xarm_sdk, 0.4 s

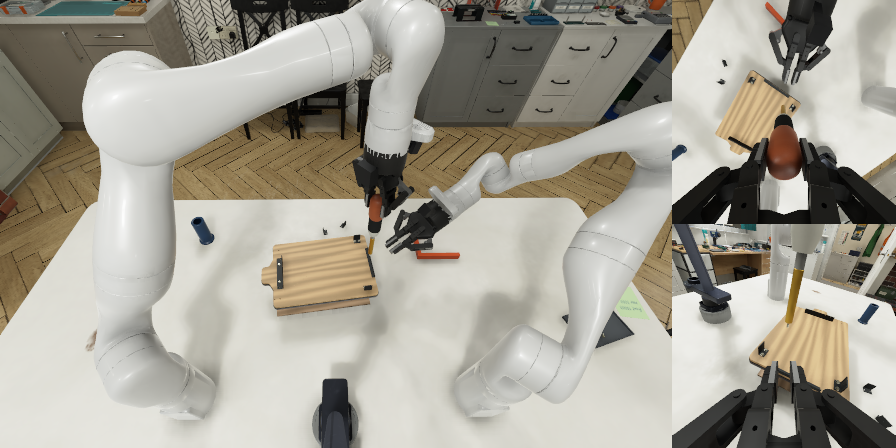R 379 -161 932, -42 81 -41, 85 51 13, 13. L 341 -90 1131, -1 0 -100, -74 -67 1, 34. Camera -84 -1 1581, 63 -1 -77, -1 -100 0
right.set_servo_cartesian([379.1, -161.4, 932.1, 161.7, -64.6, 137.7])
right.set_gripper_position(129)
left.set_servo_cartesian([341.1, -89.6, 1130.7, 179.4, 0.4, -48.0])
left.set_gripper_position(341)

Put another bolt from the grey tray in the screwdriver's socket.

right.set_servo_cartesian([435.4, -94.3, 934.0, 160.1, -41.4, 158.8])
right.set_gripper_position(169)
left.set_servo_cartesian([358.7, 7.2, 1131.7, 179.4, 0.5, -47.9])
left.set_gripper_position(3)
